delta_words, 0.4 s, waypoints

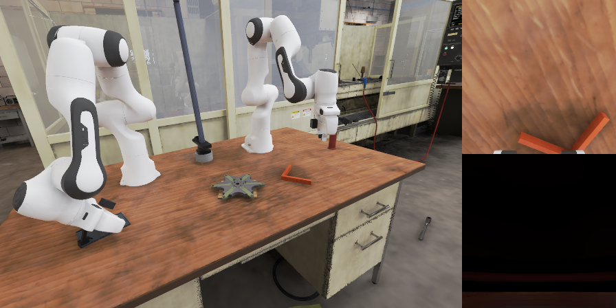R -422 454 630, 41 71 57, -81 0 59, 13. L 394 302 957, 0 100 0, -3 0 -100, 30. Camera 473, -2 35 94, 100 6 0

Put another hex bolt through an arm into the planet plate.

R right 1 down 2 close 13 L right 0
